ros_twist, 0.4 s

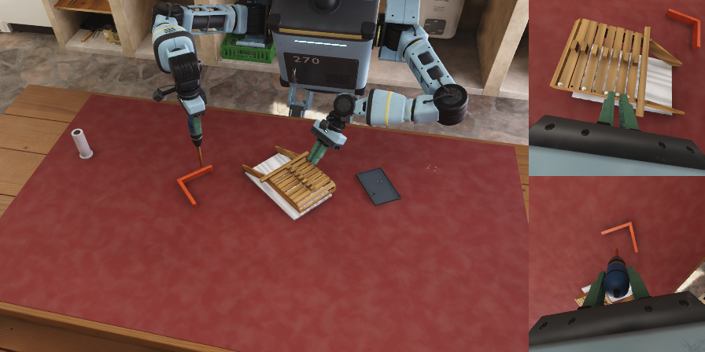R 567 -313 294, 0 0 -100, -77 -64 0, 36. L 441 31 94, 48 -40 -78, -64 -76 -1, 10. Base. Camera 1561 154 1241, -65 -17 -74, -22 97 -3

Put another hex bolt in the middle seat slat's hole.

right_twist: {linear: {x: 0.000, y: 0.000, z: 0.000}, angular: {x: 0.00, y: 0.00, z: 0.00}}
right_gripper: {position: 0.026}
left_twist: {linear: {x: -0.018, y: 0.080, z: 0.039}, angular: {x: -0.19, y: 0.22, z: 0.23}}
left_gripper: {position: 0.010}
cmd_vel: {linear: {x: 0.000, y: 0.000}, angular: {z: 0.000}}
